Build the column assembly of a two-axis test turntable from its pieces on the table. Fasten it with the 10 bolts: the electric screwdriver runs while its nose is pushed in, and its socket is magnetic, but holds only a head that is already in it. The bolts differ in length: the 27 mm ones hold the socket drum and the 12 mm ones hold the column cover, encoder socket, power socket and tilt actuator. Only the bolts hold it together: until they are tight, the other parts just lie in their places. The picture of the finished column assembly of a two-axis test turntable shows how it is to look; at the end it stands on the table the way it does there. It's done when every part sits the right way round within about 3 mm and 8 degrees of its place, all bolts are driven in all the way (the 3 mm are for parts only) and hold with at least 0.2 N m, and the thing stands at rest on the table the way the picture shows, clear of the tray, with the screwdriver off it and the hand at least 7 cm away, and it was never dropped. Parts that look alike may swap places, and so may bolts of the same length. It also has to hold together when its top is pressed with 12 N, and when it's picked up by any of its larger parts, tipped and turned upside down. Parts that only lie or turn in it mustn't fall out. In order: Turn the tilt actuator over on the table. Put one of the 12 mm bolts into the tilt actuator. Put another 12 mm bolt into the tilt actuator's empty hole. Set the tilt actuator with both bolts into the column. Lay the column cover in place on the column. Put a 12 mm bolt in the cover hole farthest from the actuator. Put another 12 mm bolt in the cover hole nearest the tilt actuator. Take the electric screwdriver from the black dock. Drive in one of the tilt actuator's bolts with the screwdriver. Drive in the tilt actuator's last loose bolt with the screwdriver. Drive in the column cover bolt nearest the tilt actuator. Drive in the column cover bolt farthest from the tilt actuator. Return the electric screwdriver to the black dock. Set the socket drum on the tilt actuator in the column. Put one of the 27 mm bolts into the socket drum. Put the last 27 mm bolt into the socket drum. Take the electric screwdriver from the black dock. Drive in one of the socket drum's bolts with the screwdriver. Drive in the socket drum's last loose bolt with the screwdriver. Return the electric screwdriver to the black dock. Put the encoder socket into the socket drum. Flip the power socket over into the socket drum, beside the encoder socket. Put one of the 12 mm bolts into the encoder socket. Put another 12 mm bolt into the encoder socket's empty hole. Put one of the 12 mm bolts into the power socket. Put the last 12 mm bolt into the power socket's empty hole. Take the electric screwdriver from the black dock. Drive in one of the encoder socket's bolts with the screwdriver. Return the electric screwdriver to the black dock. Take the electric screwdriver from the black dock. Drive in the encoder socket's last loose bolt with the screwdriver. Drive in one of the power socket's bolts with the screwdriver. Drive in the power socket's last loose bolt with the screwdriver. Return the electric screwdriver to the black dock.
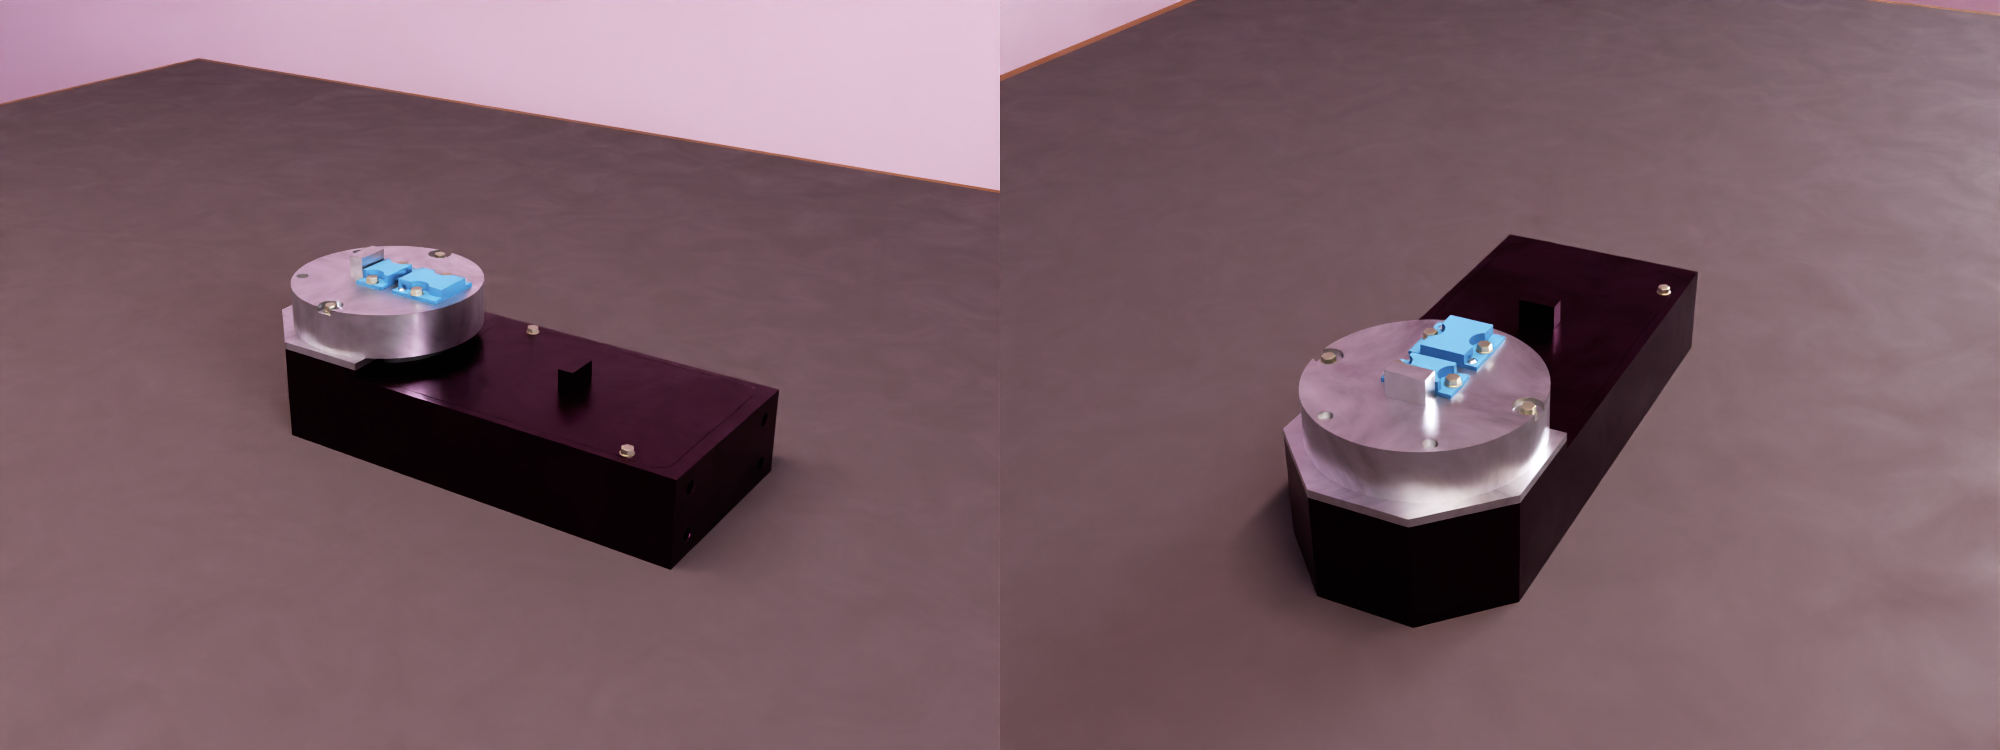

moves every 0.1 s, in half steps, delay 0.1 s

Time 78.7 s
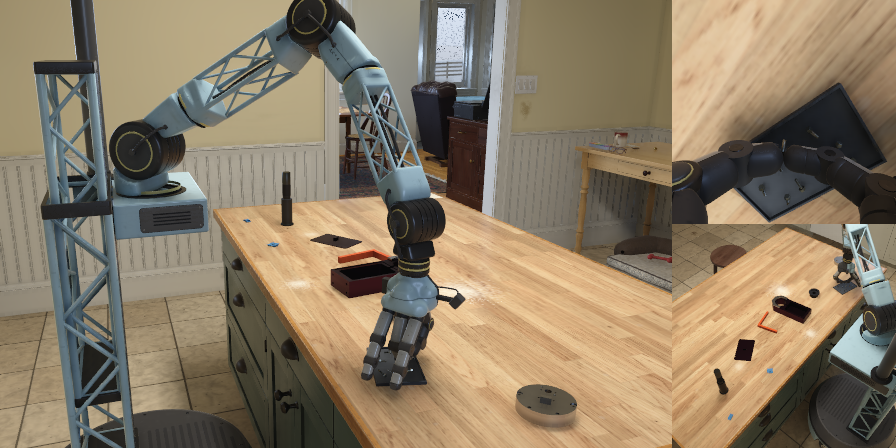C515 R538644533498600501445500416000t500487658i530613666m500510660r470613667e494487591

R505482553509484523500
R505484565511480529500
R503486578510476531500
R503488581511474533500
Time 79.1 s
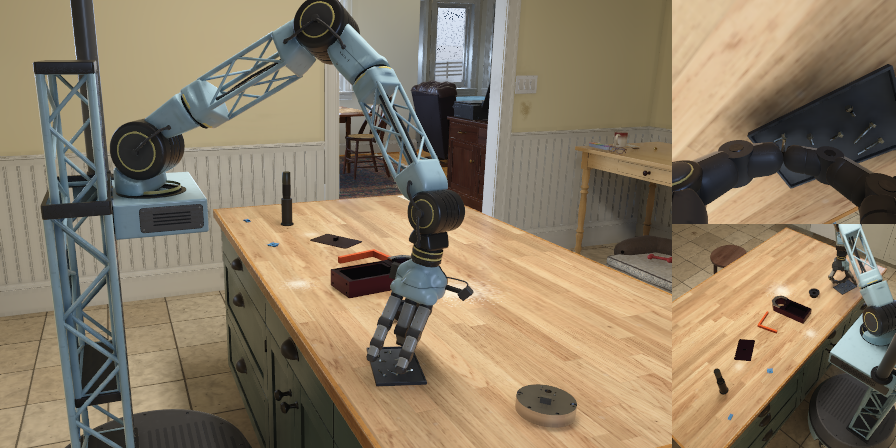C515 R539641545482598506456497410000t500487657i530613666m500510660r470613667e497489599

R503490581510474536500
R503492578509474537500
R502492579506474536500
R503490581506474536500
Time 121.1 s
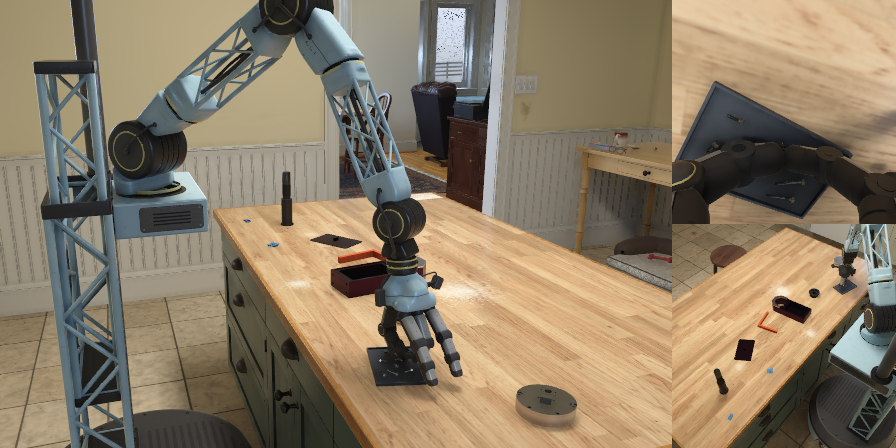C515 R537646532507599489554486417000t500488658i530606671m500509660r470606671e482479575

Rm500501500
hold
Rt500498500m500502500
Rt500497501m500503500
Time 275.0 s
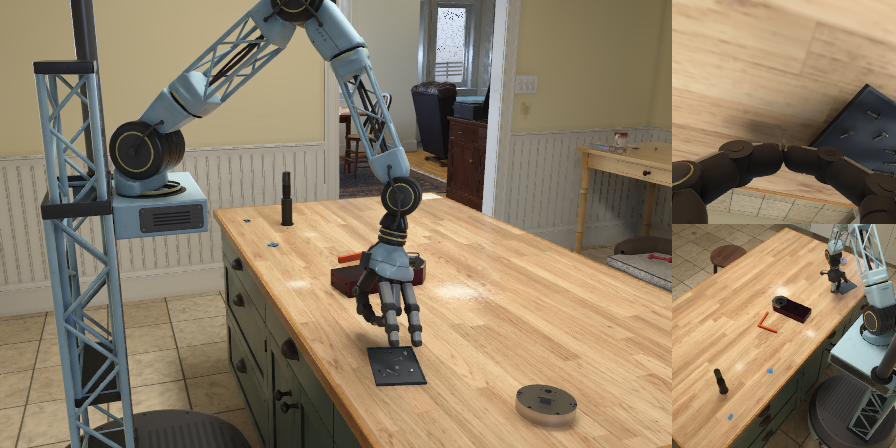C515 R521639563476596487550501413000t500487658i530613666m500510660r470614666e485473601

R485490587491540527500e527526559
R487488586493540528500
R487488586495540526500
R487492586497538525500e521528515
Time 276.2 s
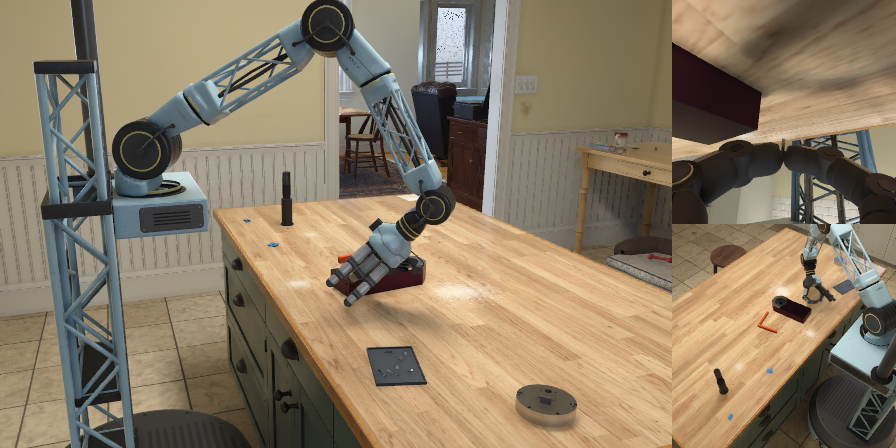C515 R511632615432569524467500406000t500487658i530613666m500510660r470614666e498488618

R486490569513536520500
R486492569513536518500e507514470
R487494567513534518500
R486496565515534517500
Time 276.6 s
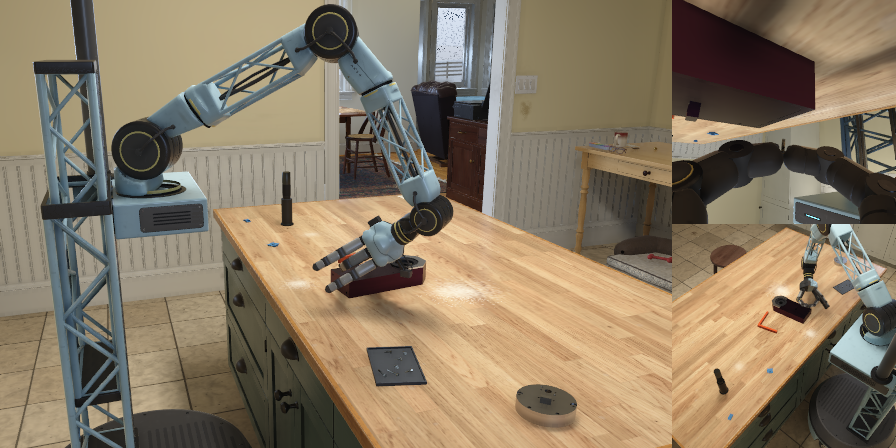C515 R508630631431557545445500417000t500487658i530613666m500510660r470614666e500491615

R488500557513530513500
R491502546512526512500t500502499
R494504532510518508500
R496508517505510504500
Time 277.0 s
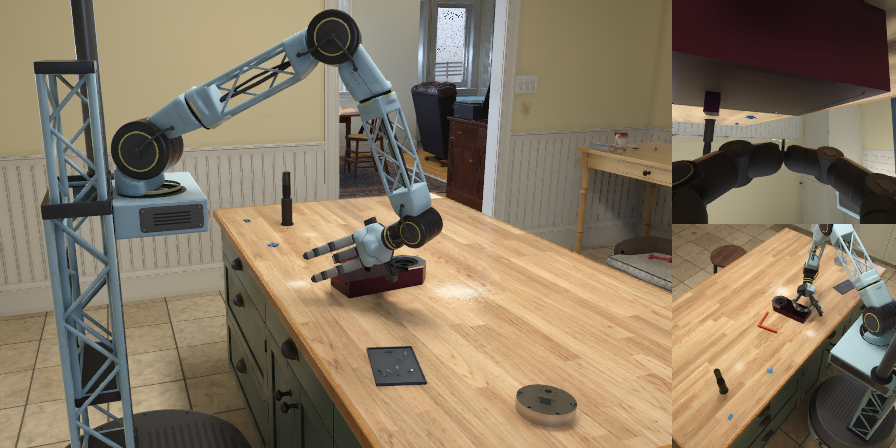C515 R506630643437546563429499430000t500487658i530613666m500510660r470614666e501493611

R497506507503506501500
R499502503
hold
hold
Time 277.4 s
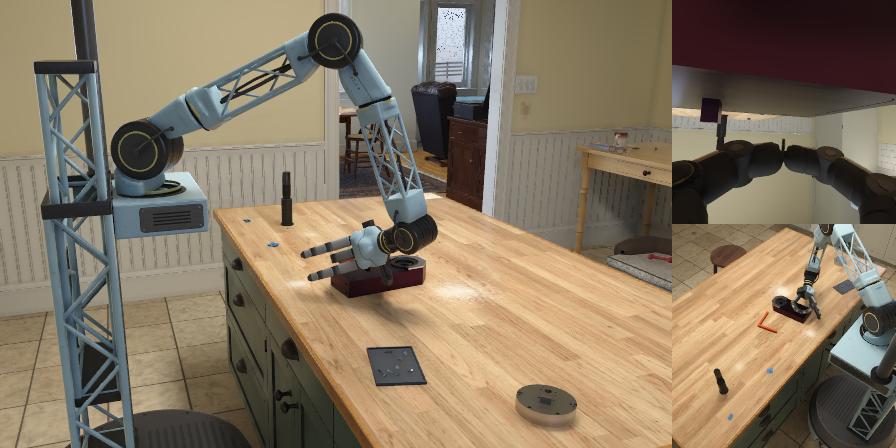C515 R505631646440543567425500434000t500487658i530613666m500510660r470614666e502495609

hold
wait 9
R498502501
R498506501
R498510504
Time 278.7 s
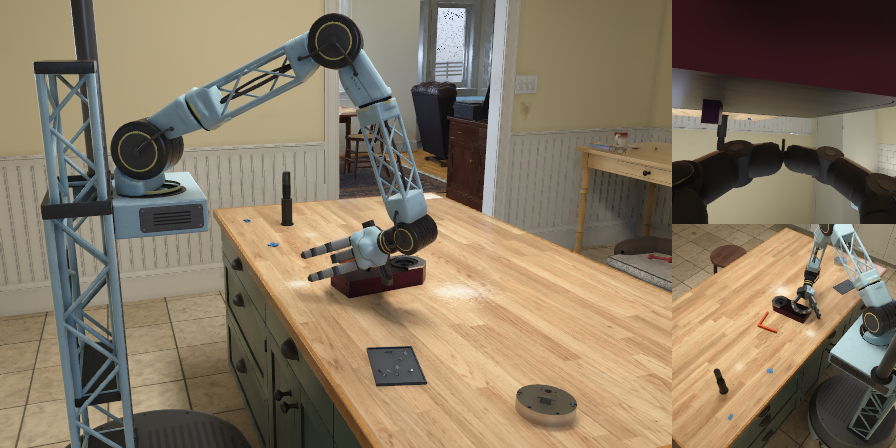C515 R505631646440543567425500434000t500487658i530613666m500510660r470614666e502495609

R498514504
R498516504
R499514503
R500510500
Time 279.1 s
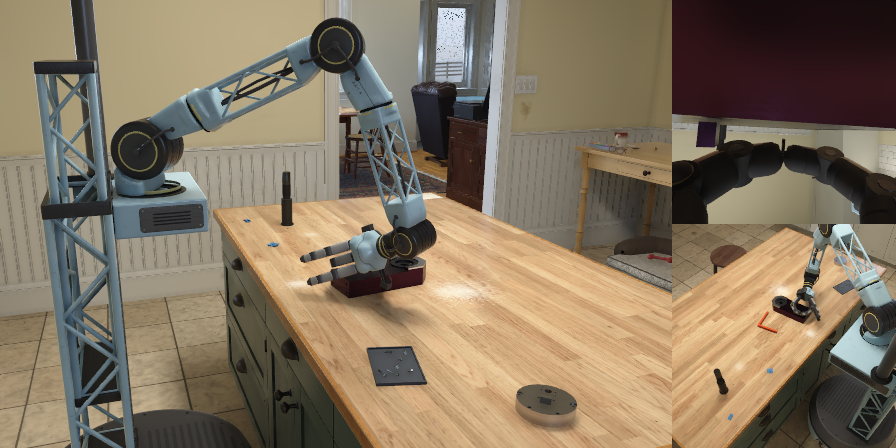C515 R505634647440543568425500434000t500487658i530613666m500510660r470614666e503497609

R500506500
R500504500
R498504501
hold
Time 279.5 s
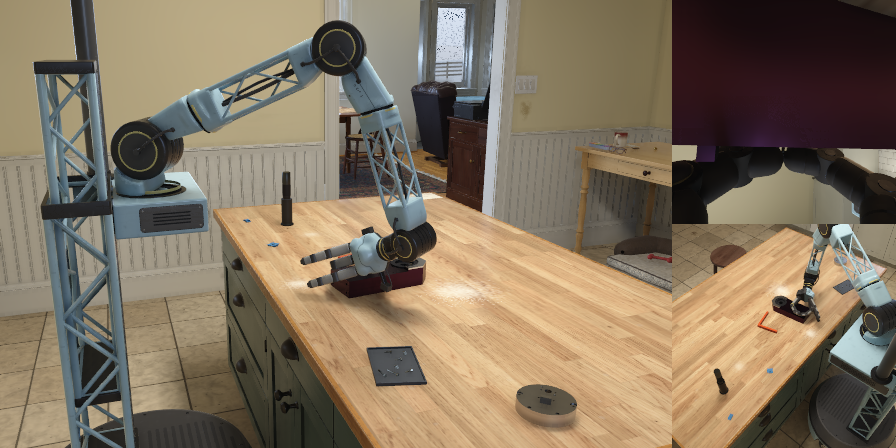C515 R505635647440543568425500434000t500487658i530613666m500510660r470614666e503498609

R500502500
hold
Rm500499500
R498500501
R497500502
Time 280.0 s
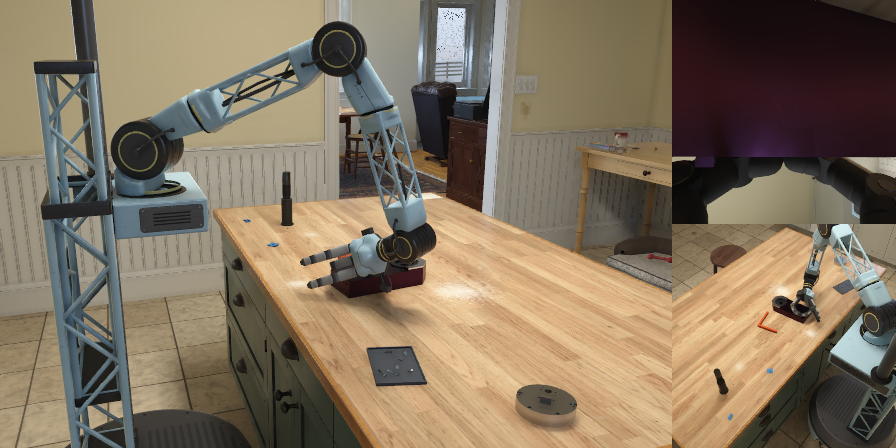C515 R505636647440543568425500434000t500487658i530613666m500510660r470614666e504499609

Rm500498499
R498502501
hold
R500502500
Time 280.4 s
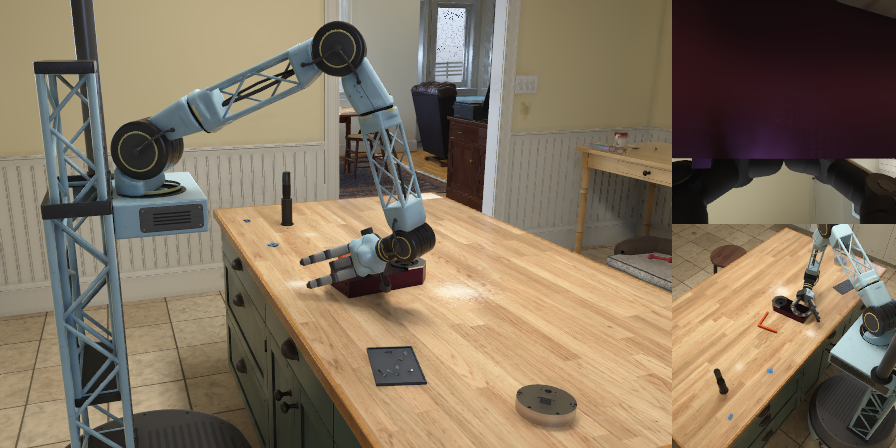C515 R505636647440543568425500434000t500487658i530613666m500510660r470614666e504499609

hold
hold
hold
hold
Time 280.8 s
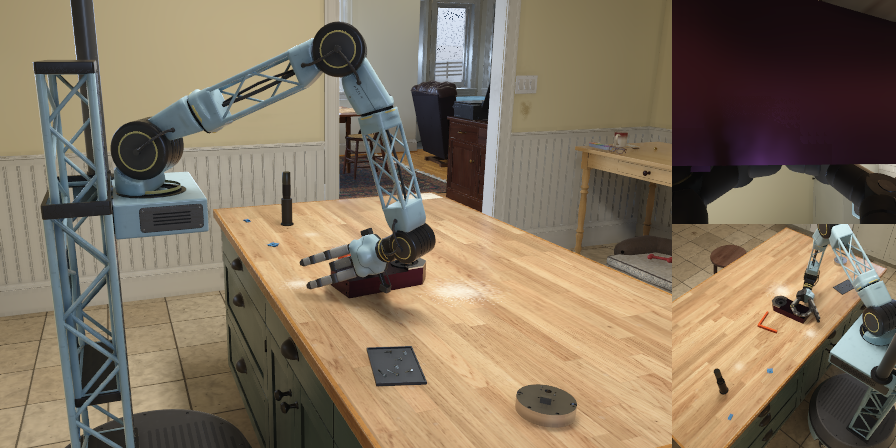C515 R505636647440543567425500434000t500487658i530613666m500510660r470614666e504499609

hold
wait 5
R500498500
R500494500i500501499r500500499
R500490500i500502499m500499499r500501499
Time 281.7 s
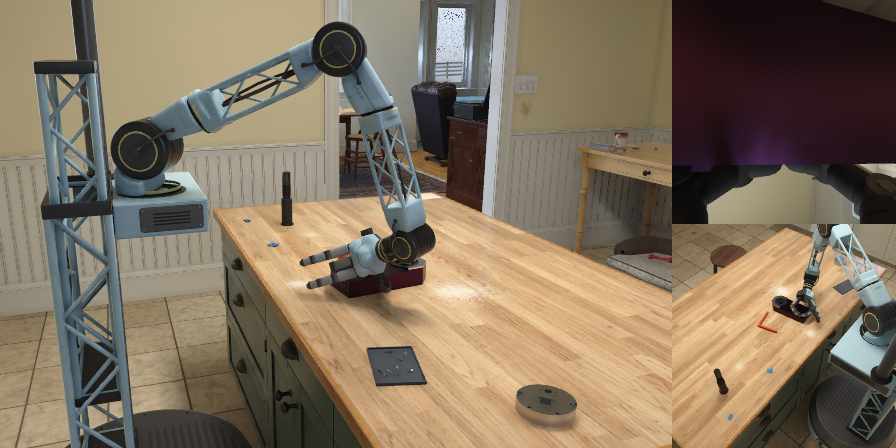C515 R505636647440543567425500434000t500487658i530613666m500510660r470614666e504499609

R500488500i500502498
R500488500t500501500i500502498r500502498
R500488500r500502499
R500492500i500502499
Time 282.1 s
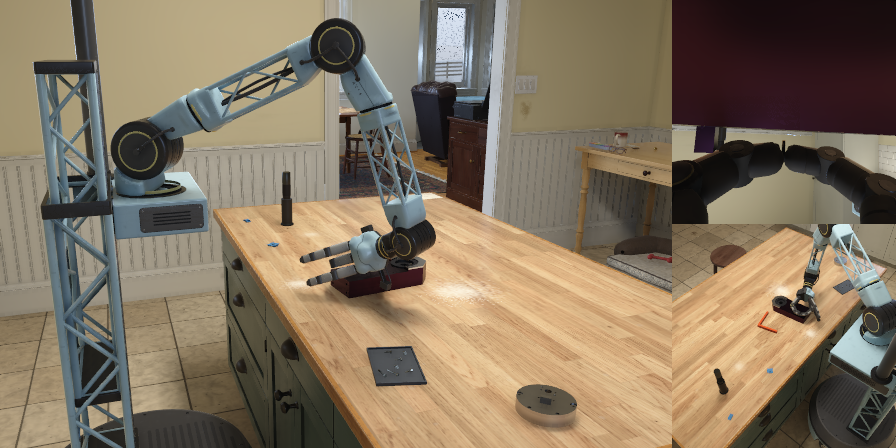C515 R505634647440543567425500434000t500487658i530614665m500510660r470615665e503497609

R500496500i500502499
Rm500499500
Rt500501499r500501499
Rr500502498
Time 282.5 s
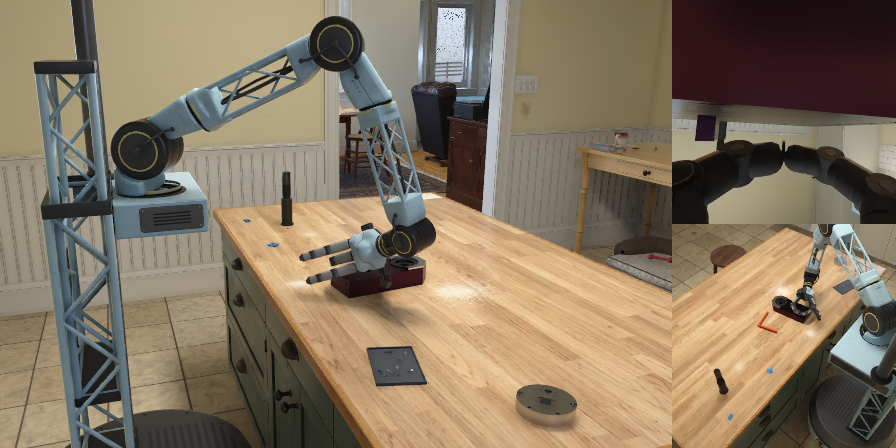C515 R505633647440543567425500434000t500487658i530617663m500510660r470617664e502496609

hold
Rr500500499
hold
hold
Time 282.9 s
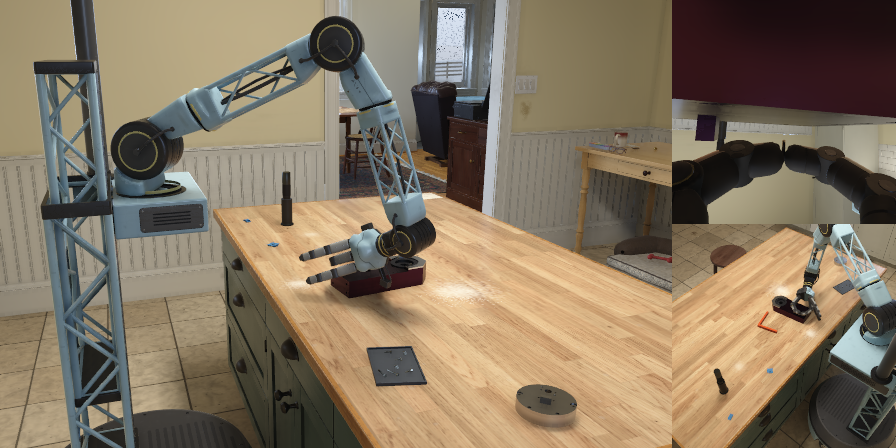C515 R505633647440543567425500434000t500487658i530617663m500510660r470618662e502496609

Ri500501499
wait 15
Rm500498499
hold
R500498500
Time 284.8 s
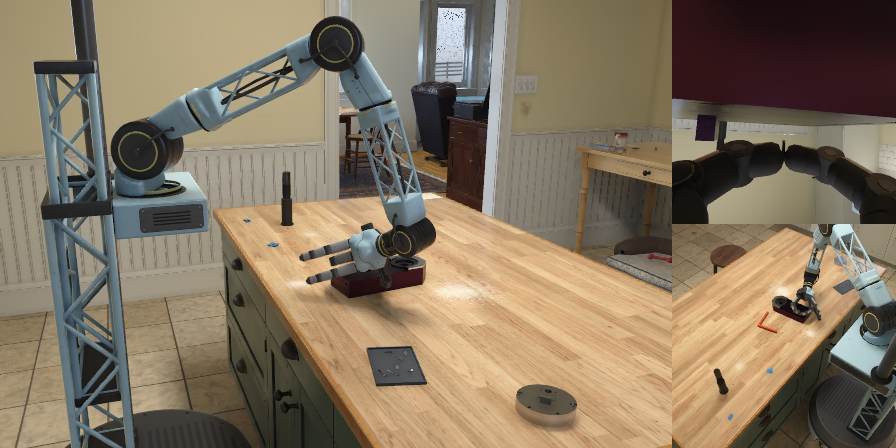C515 R505633647440543567425500434000t500487658i530618662m500510660r470617662e502496609

R499494498
R501488494499496498500
R505486485498492497500
R508488474494486494500
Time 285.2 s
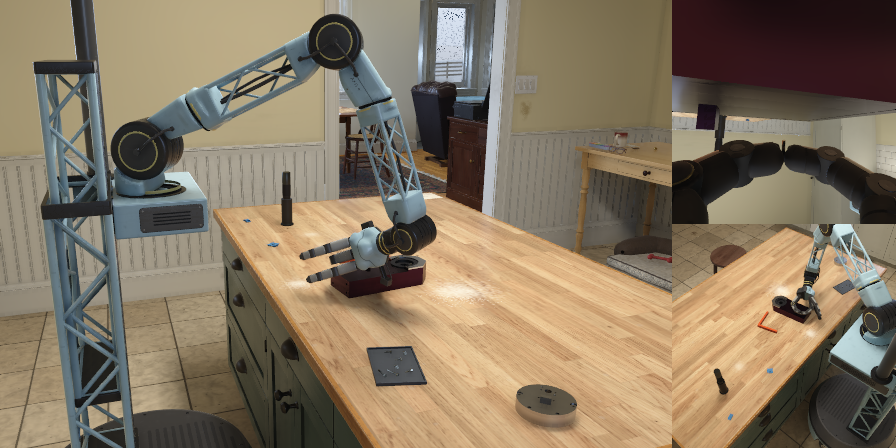C515 R505631646439544566427500432000t500487658i530618662m500510660r470617662e502495610

R508494460492480491500
R512498450491474489500
R515502441489468486500
R515504437488466484500
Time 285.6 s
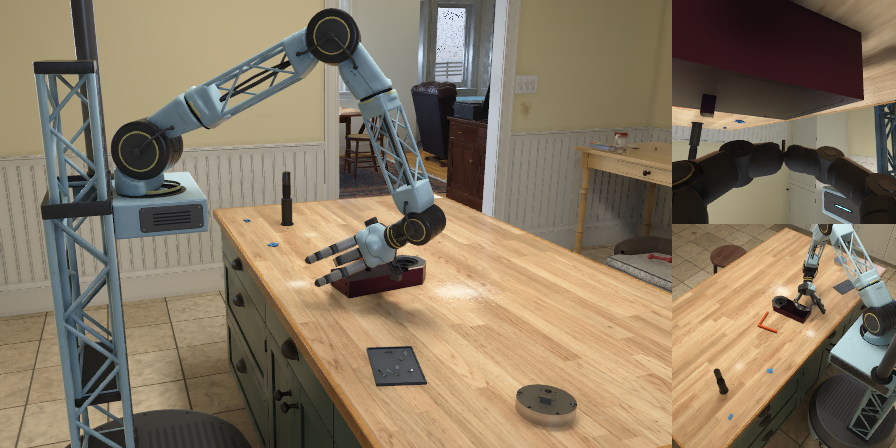C515 R507630637433552554438501422000t500487658i530618662m500510660r470617662e501492612

R514506435488464484500
R511508434489464483500
R513508433490464480500
R514506431492464479500
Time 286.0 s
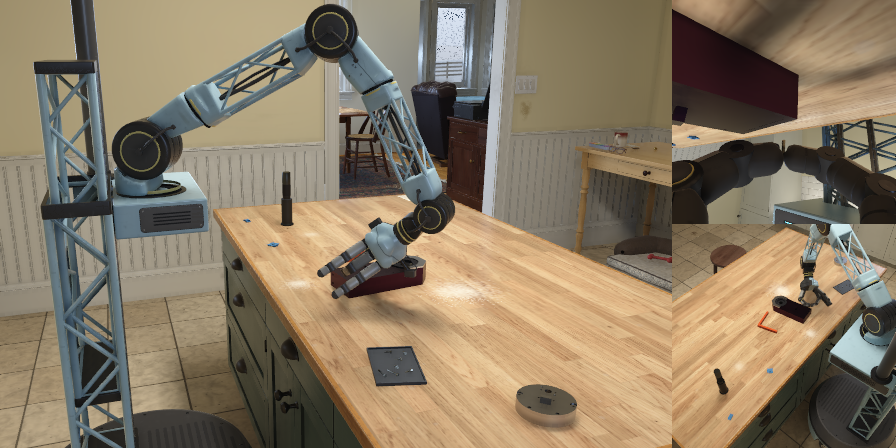C515 R510632622430563532459501409000t500487658i530618662m500510660r470617662e499490616

R515506429492462479500
R515506429492462479500
R514506431494462478500
R511506427495460477500e482472497
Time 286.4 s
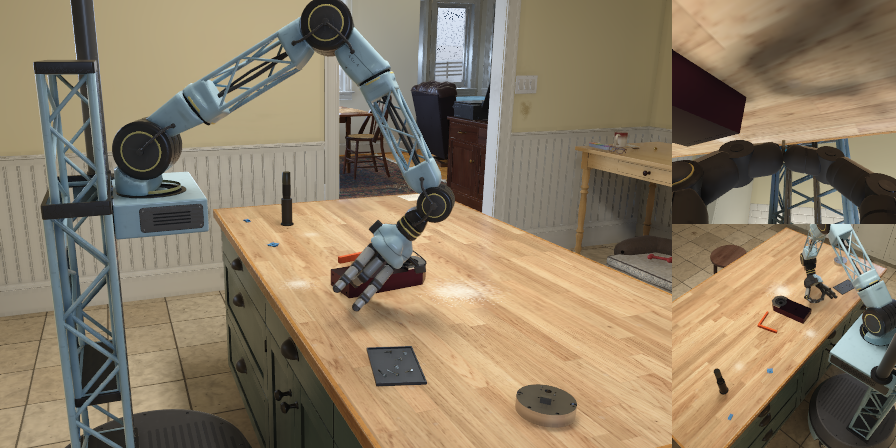C515 R513634607434575511485501401000t500487658i530618662m500510660r470617662e497486619

R512506424498460478500
R513504422500460477500
R513504422501460476500
R512506420503460475500
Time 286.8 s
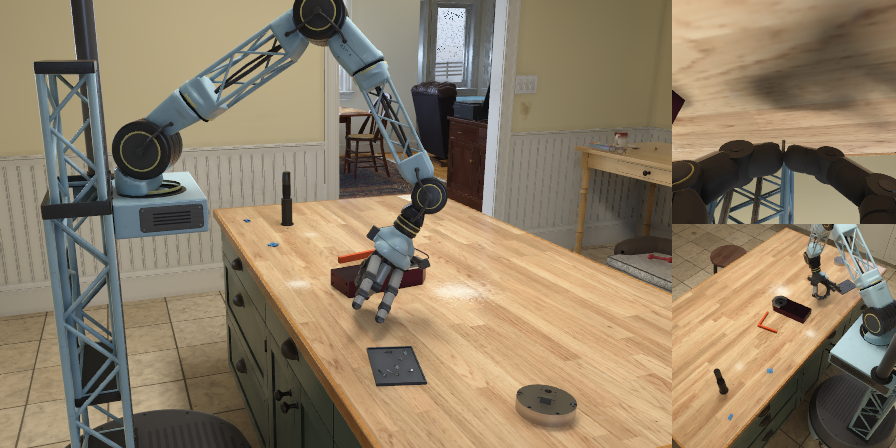C515 R516635591447584494513502401000t500487658i530618662m500510660r470617662e493481616

R512508417506458475500
R513508419506458475500
R514508416509458476500
R515508413511458477500
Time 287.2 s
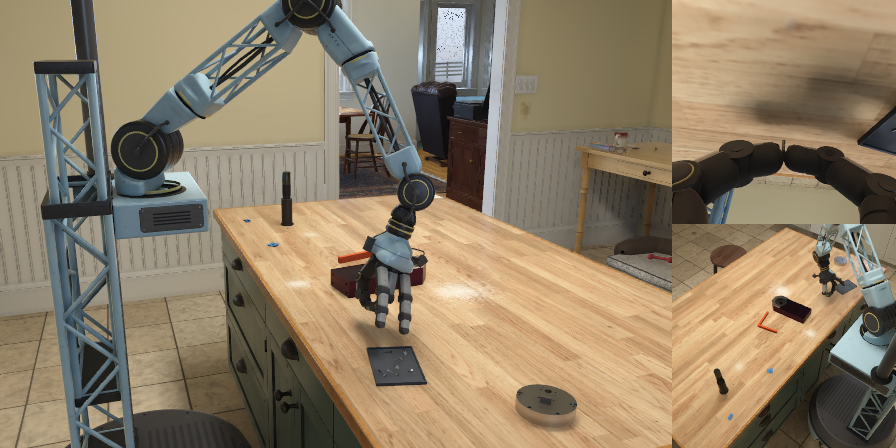C515 R519637574465592485542502409000t500487658i530618662m500510660r470617662e489475610

R515510411511456477500
R512508413514458477500e468484418
R510508414515460479500e471492419
R509510412516462481500e474500415
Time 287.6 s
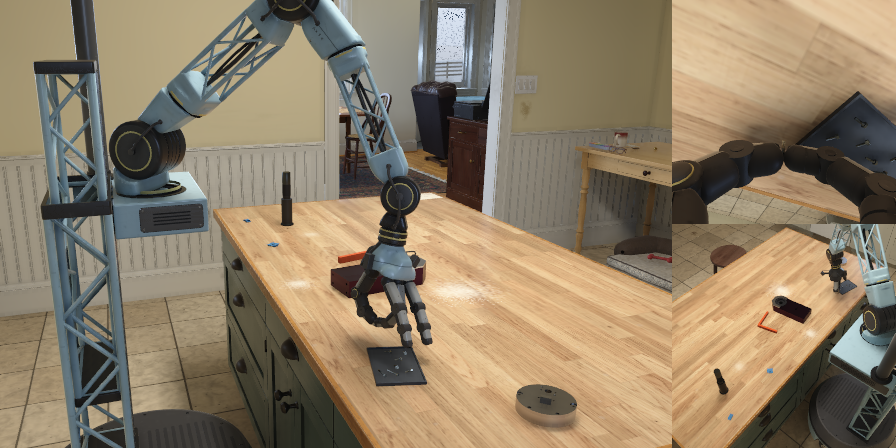C515 R523639556484598487568502427000t500487658i530618662m500510660r470617662e483472594

R510514417516462483500e473508411
R508514425517464485500e472514405
R508518441514472489500
R507518458511480491500
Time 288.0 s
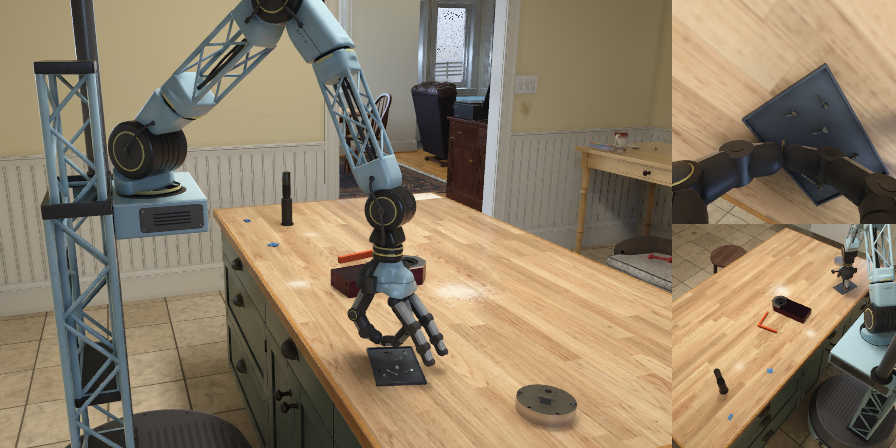C515 R525642539496600496585501448000t500487658i530618662m500510660r470617662e478473576

R507516477506490494500
R501514490503496498500
R502508499
hold
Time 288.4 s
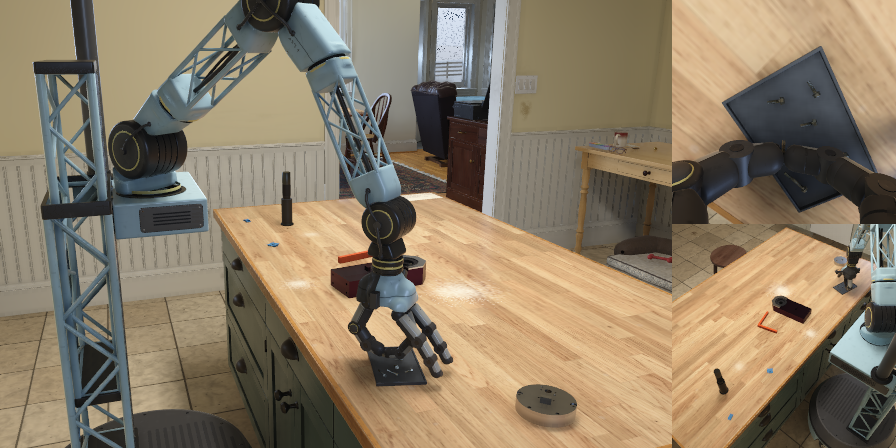C515 R526645535499600500589501454000t500487658i530618662m500510660r470617662e475476566

hold
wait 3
R500502500
R500506500
R498508501
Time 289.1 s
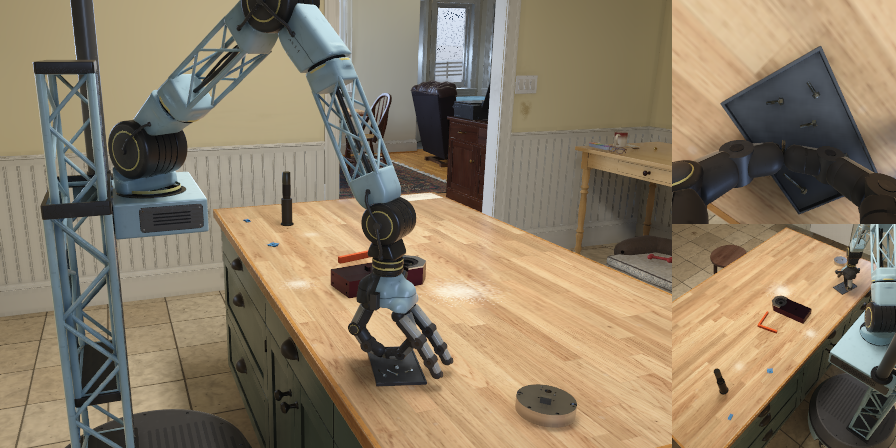C515 R526645535499600500589501454000t500487658i530618662m500510660r470617662e476477565

R498508501
R498506501
hold
hold
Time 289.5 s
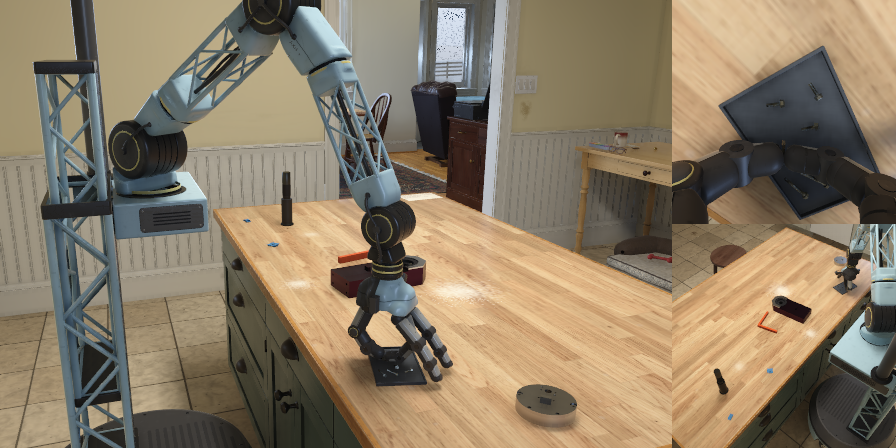C515 R526647535499600500589501454000t500487658i530618662m500510660r470617662e476478565

R500500500
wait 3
R500502500
hold
R501504502
hold
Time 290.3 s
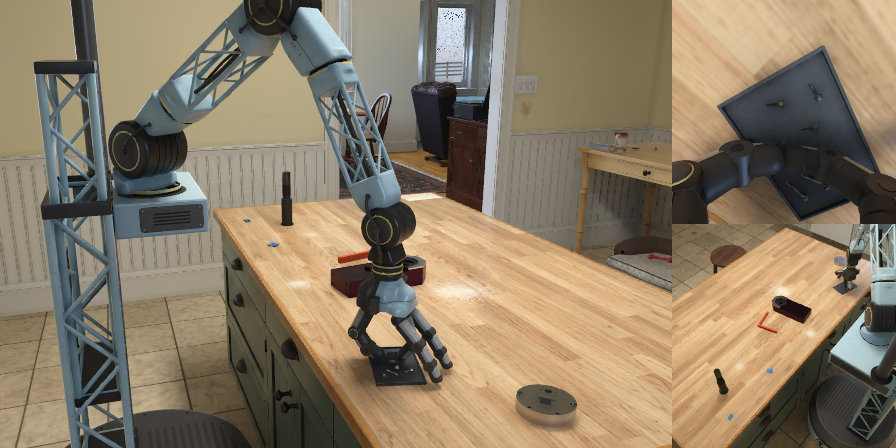C515 R526647535499600500589501454000t500487658i530618662m500510660r470617662e476478565

R500504500
hold
hold
hold
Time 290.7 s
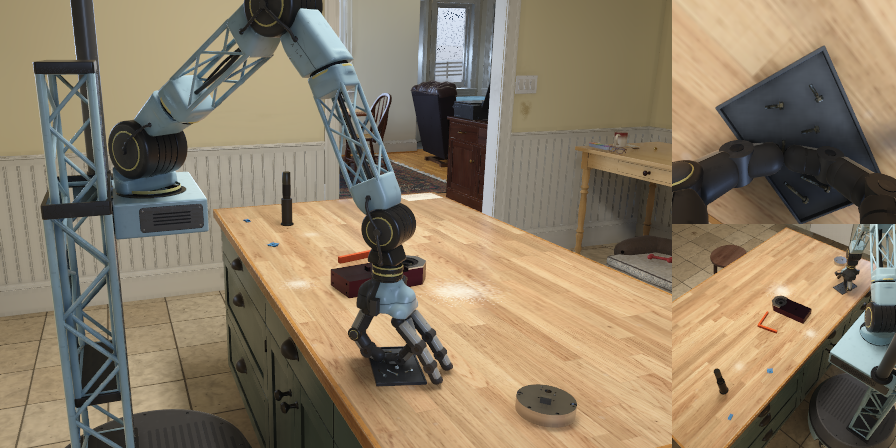C515 R526648535499600500589501454000t500487658i530618662m500510660r470617662e477479565

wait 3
Rm500499500
Rt500499500m500501500
hold
hold
Rt500497500i500502498m500504500r500502498
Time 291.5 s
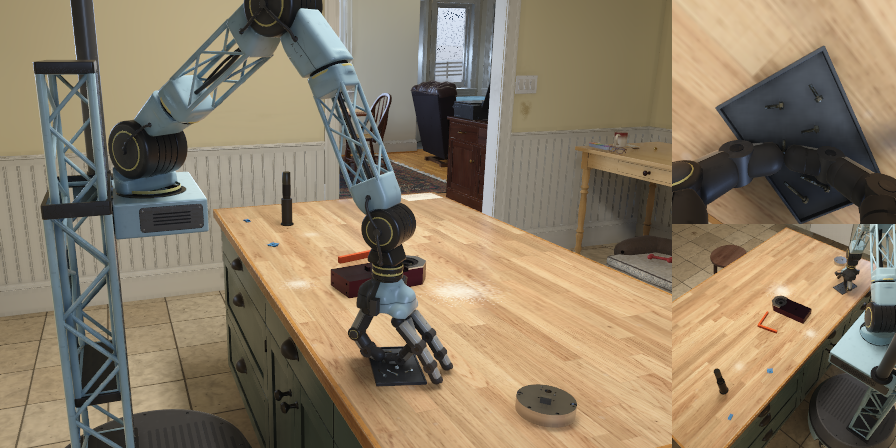C515 R526648535499600500589501454000t500487658i530618662m500510660r470617662e477479565

Ri500504497r500505497
Ri500505496m500503500
Ri500505496r500504497
R500498500r500502498
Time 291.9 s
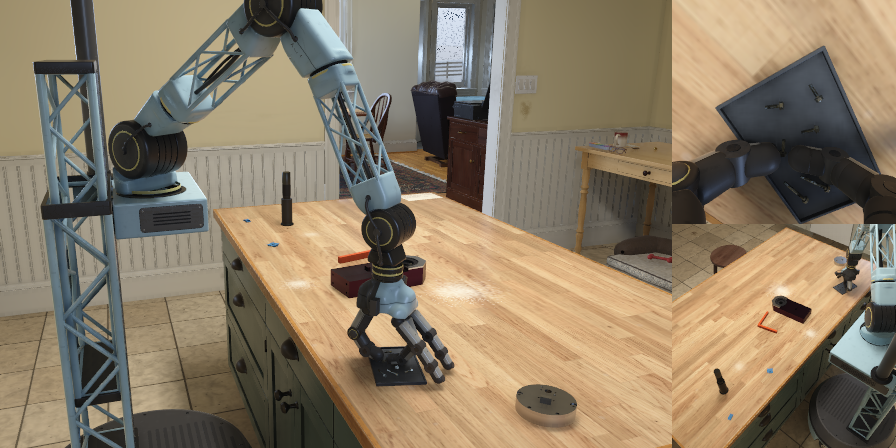C515 R526648535499600500589501454006t500484658i530622660m500514660r470623659e477479565

R498494501
R498488501t500496500m500503500
R498484501t500493500m500507500
R500484500t500493500m500507500
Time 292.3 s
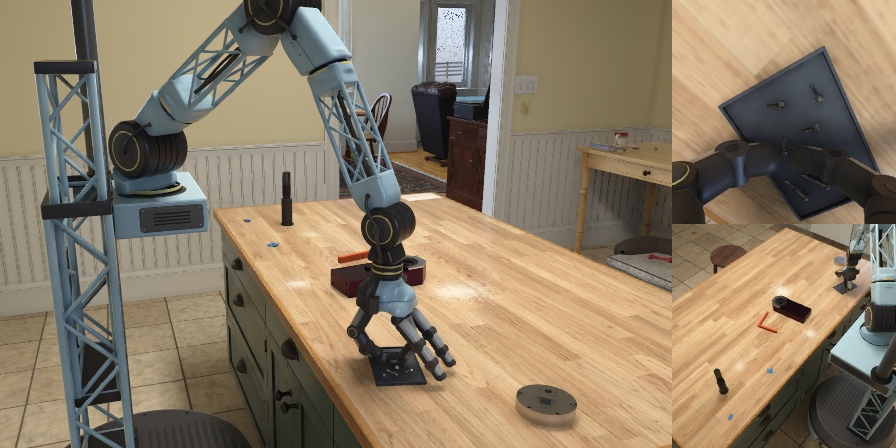C515 R526647535499600500589501454007t500484658i530624657m500515660r470624657e476478565

R500484500
R500486500499500498500
R500488500
R500492500
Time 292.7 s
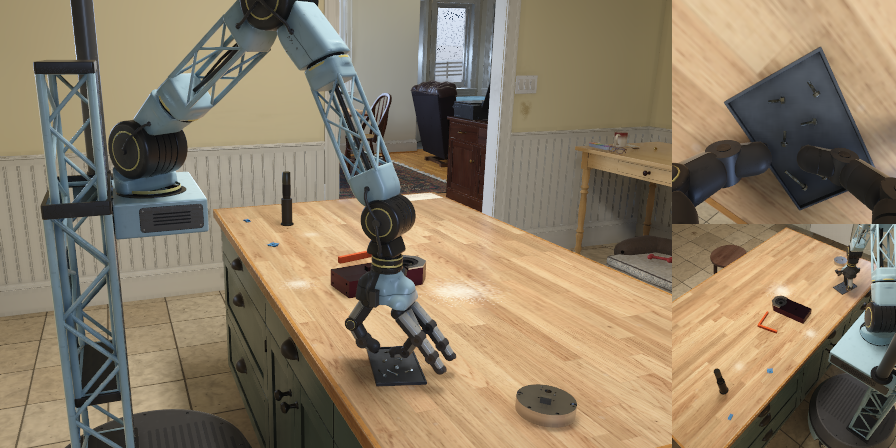C515 R526644535500600500589500454020t500477657i530624657m500521660r470624657e475475566

hold
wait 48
R500502500t500504501m500497500
R500510500502498499500t500506501m500495500
R499516498m500495500
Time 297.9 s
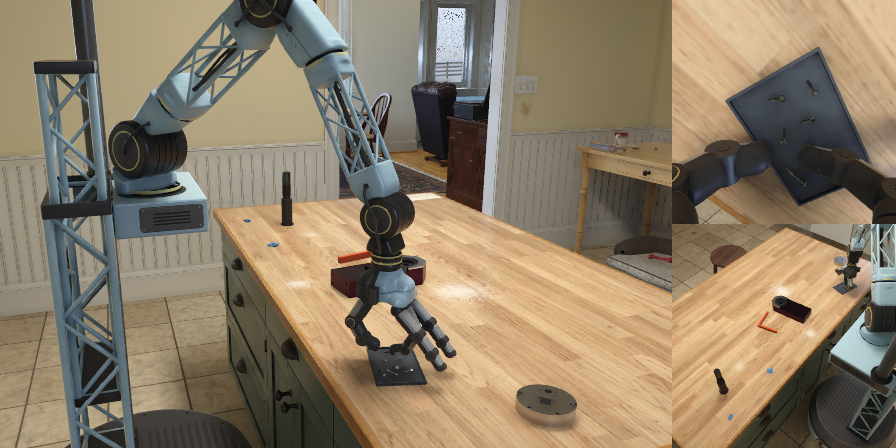C515 R526643535500600499589500454020t500477658i530624657m500521660r470624657e474475566

Rt500504500m500495500
Rt500504500m500495500
Rt500501498i500499501m500496498r500499501
Rt500506496i500494505m500490494r500494505
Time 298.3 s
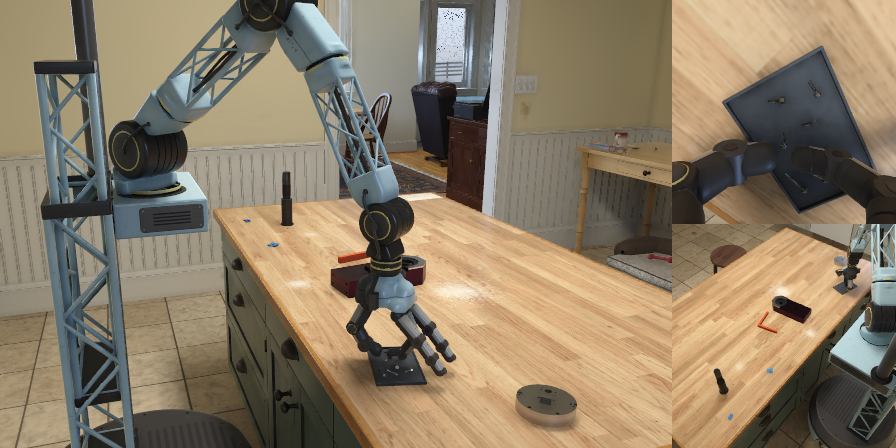C515 R526645535500600500589500455009t500483658i530624657m500515660r470624657e475476565

Rt500509495i500493506m500486492r500493506
Rt500507496i500492506m500489494r500492506
Rt500504498i500492506m500494498r500492506
Rt500497503i500507494m500507505r500507494
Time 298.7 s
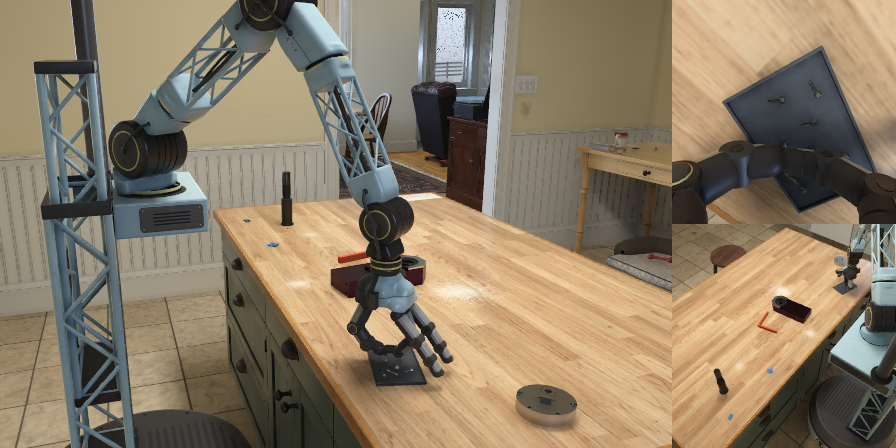C515 R526645535500600500589500455000t500488655i530618663m500506655r470618662e475476565

Rr500509493
Rt500497502
hold
hold
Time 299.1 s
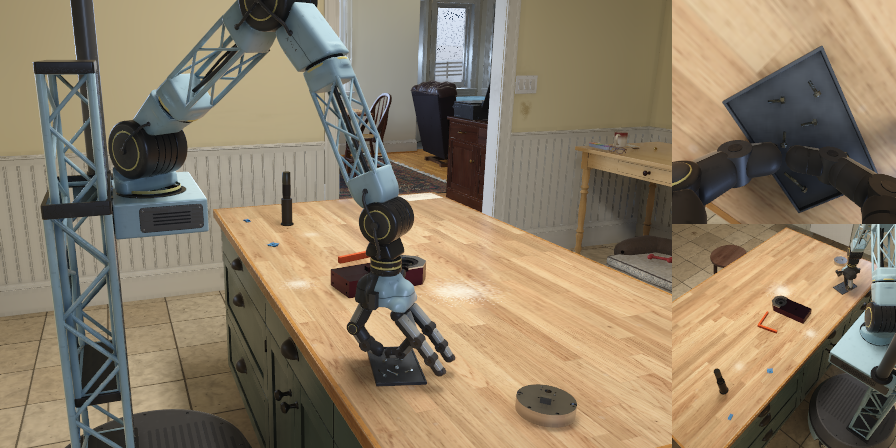C515 R526645535500600500589500455003t500486658i530623658m500512660r470624657e475476565

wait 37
R500500500
R500502500
R502506499
R502510499
R500512500
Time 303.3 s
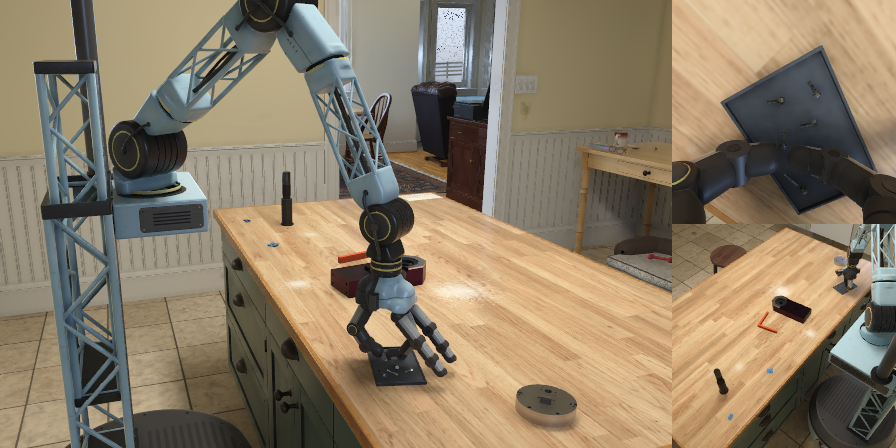C515 R526646535500600500589500455005t500485658i530624657m500513660r470625657e475477564

R500512500
R500512500
hold
R500502500
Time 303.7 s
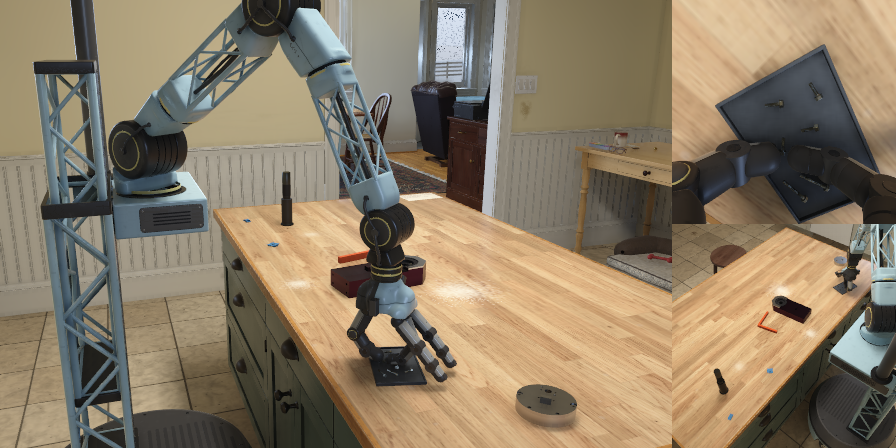C515 R526648535500600500589500455005t500485658i530625657m500513660r470625657e476479564

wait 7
Rt500503500m500498500
Rt500506500m500495500
hold
Rt500502500m500498500
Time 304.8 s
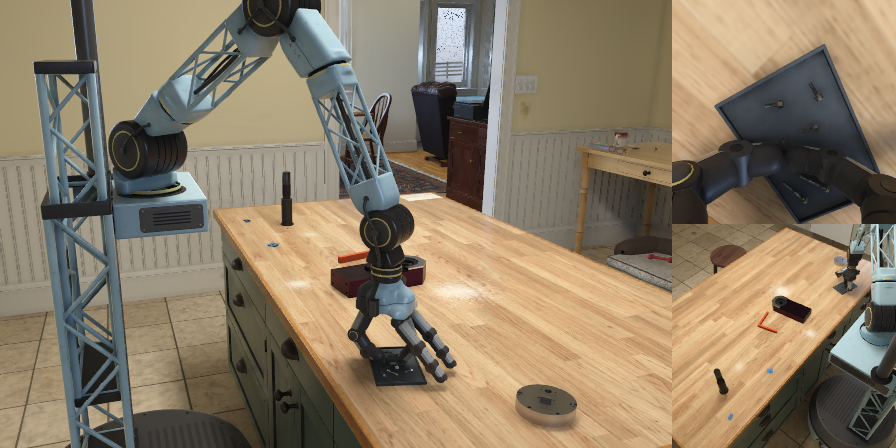C515 R526648535500600500589500455000t500488658i530625657m500511660r470625657e476479564

Rt500500499i500497503m500498498r500498502
Ri500494505r500496503
Rt500502498i500493506m500496498r500495504
Rt500502499i500494505m500497499r500496503
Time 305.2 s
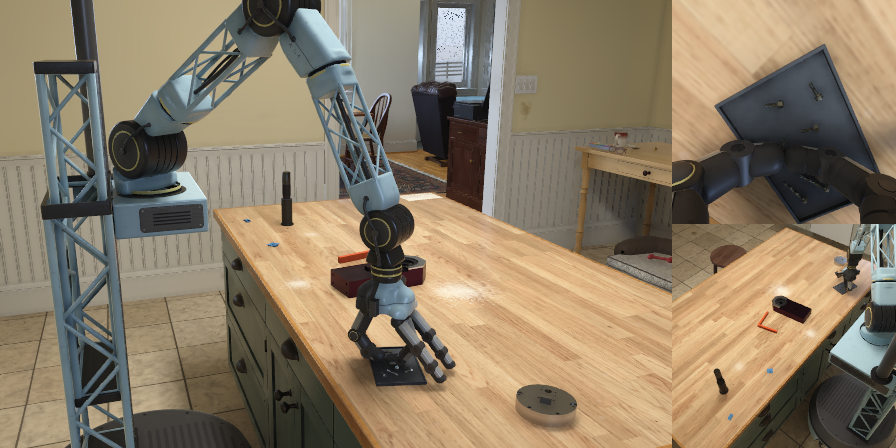C515 R526648535500600500589500455000t500488658i530621660m500510660r470622659e476479564

Ri500494504r500493505
R500496500i500495503
R500494500r500495504
R500492500i500499501r500497502
